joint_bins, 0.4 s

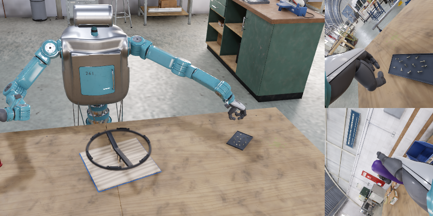R joints 41 44 -27 90 128 71 6, 637 -519 306, 91 -24 34, -26 -97 0, 0, tips 63 97 78, 21 45 89, 5 37 77. L joints 81 50 -58 23 35 -69 68, 534 722 88, 0 1 -100, 0 -100 -1, 4, tips 18 -33 106, 18 -61 108, 6 -43 74. Torso joints 236. Base. Camera 1930 -95 1093, -82 23 -52, 24 97 5

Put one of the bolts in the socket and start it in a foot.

131 129 130 132 132 128 121 0 128 128 128 128 125 126 128 127 126 128 128 128 128 128 128 128 10 128 128 128 128 128 128 128 128 128 128 128 128 128
